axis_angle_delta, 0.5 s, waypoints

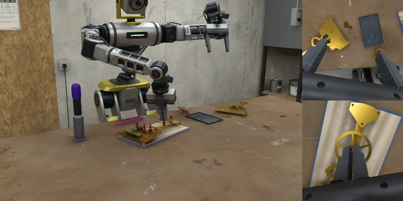R 508 -77 57, -16 21 -96, 69 72 4, 5. L 398 287 307, 41 -11 -90, -26 -97 0, 83. Base. Camera 1568 -701 450, -85 46 -25, 47 88 -1

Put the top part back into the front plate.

right position: 0.1 0.2 -0.2; rotation: -0.76 0.65 0.01 2.3; gripper: 0.0
left position: 0.0 0.0 0.1; rotation: -0.14 0.34 -0.93 0.2
base: 0.0 0.0 0.0
